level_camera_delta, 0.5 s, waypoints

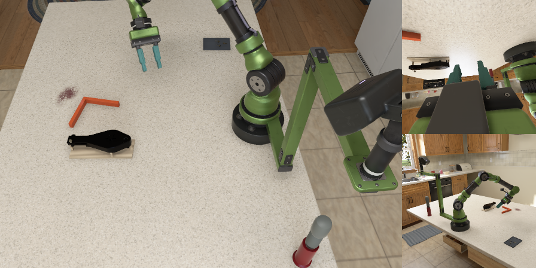R -165 756 926, 22 74 -63, 94 1 34, 40. Camera 891, 0 77 64, 100 0 0

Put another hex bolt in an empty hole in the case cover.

R628516642538465520500
